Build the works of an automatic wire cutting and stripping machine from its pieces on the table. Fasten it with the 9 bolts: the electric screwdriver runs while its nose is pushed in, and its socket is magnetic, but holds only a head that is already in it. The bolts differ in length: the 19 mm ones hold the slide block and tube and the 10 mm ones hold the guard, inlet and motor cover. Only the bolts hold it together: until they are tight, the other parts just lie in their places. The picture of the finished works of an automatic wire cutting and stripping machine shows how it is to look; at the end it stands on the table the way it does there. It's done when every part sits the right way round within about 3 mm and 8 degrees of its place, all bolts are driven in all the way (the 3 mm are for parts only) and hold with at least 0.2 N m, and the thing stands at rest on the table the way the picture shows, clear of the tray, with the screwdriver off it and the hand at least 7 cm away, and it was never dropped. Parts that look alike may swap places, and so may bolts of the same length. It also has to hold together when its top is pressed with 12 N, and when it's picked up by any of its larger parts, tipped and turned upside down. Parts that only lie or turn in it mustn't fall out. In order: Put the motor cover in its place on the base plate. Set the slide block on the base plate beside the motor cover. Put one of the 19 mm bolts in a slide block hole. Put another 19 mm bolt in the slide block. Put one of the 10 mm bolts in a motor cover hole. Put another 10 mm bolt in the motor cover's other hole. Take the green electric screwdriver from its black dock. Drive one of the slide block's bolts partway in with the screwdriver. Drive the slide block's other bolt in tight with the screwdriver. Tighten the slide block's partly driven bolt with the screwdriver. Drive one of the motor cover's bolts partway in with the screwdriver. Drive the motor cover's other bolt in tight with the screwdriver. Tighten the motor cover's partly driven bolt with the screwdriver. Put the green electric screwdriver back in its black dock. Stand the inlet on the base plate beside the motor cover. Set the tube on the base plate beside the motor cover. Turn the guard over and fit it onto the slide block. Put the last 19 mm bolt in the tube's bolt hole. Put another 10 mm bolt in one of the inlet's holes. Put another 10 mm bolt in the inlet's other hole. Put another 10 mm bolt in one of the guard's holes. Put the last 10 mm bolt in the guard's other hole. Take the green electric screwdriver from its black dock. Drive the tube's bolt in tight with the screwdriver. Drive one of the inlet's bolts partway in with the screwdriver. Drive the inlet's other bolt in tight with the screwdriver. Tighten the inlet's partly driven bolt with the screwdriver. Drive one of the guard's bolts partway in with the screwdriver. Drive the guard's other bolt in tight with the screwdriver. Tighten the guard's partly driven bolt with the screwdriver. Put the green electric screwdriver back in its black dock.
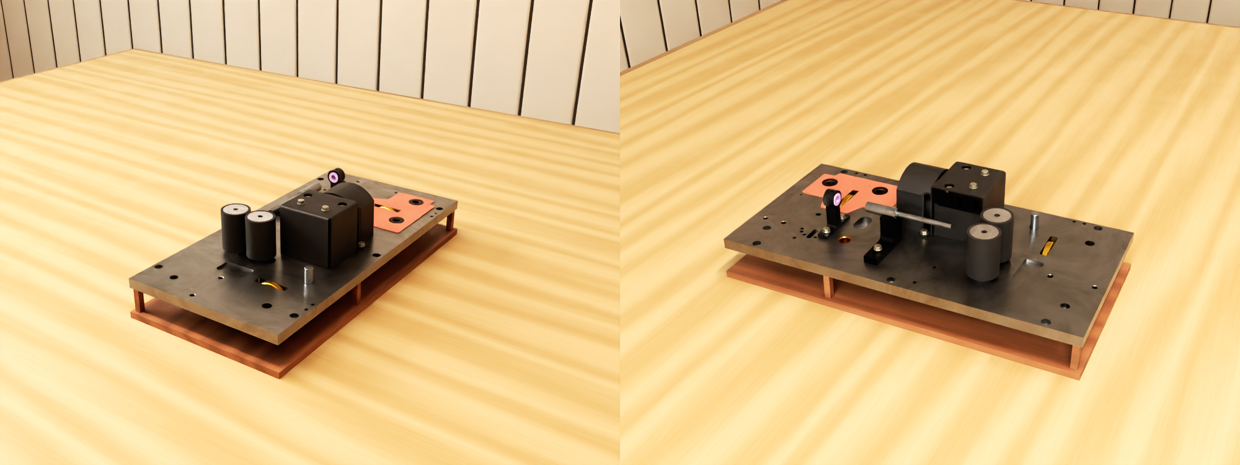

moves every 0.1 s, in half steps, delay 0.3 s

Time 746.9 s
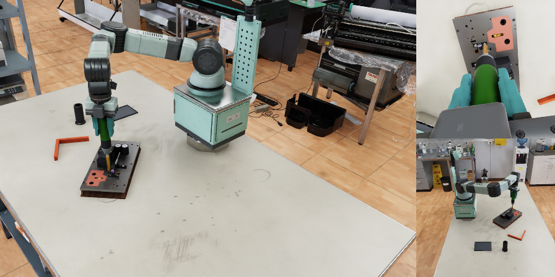C533 R423679527500600501400500503035e418622608

R502508501
R500508500
R500508500
R500506500
R500502500
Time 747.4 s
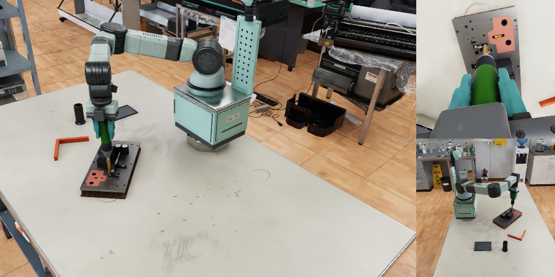C533 R423682527500600501400500503035e417623609

R500502500
R502502501
R500504500
R500506500
hold
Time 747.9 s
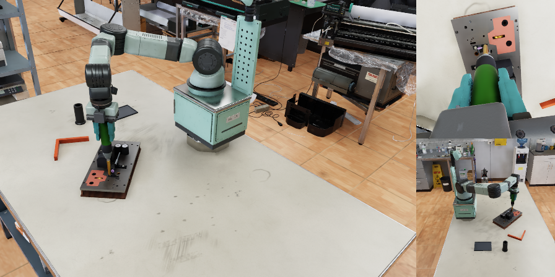C533 R423684527500600501400500503035e417624609

R500506500
hold
R500506500
hold
R498506499
